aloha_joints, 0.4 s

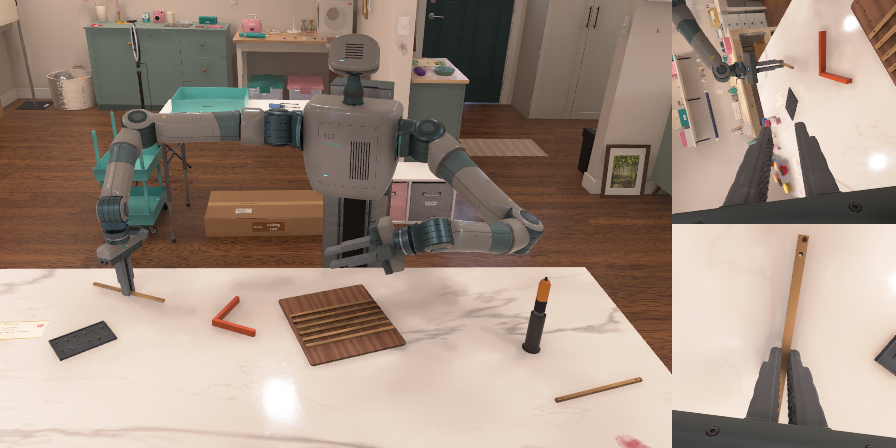R joints 99 71 -122 91 -85 66 -62, 542 -561 797, 0 4 -100, 98 -19 -1, 8. L joints 64 44 -56 98 -57 58 -141, 625 65 1044, 0 -93 -37, 0 37 -93, 26. Torso joints 662. Base. Camera 1860 318 1775, -87 -18 -45, -21 98 3
[1.126, 0.770, -0.979, 1.712, -0.998, 1.012, -2.467, 0.20, 1.733, 1.245, -2.122, 1.591, -1.481, 1.159, -1.080, 0.07, 0.662, 0.000, 0.000, 0.000]

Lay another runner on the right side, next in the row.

[1.003, 0.686, -1.010, 1.862, -1.083, 0.760, -2.428, 0.20, 1.724, 1.250, -2.020, 1.561, -1.133, 1.201, -0.923, 0.00, 0.662, 0.000, 0.000, 0.000]
